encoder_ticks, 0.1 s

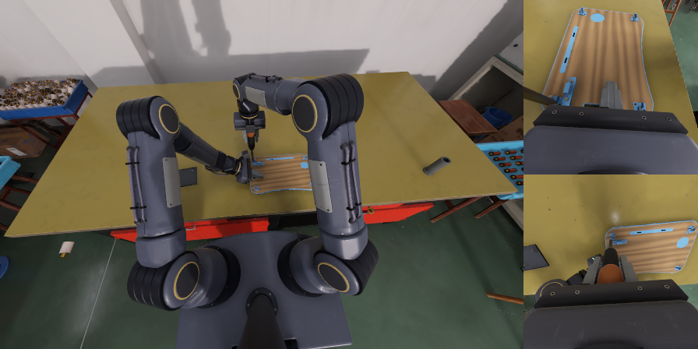R joints -34 51 -15 71 -6 68 27, 533 -5 177, -2 0 -100, 0 -100 0, 34. L joints -12 59 -10 104 75 41 28, 444 -38 26, 0 -78 -63, -100 0 0, 0. Torso joints 481. Base. Camera 40 -5 719, 51 -5 -86, -9 -100 0
1659,2631,1872,2853,1975,2825,2351,34,1912,2722,1935,3229,2900,2511,2372,0,481,0,0,2048

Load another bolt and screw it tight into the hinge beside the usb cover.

1662,2636,1873,2861,1974,2812,2350,24,1910,2728,1933,3227,2900,2504,2372,0,481,0,0,2048
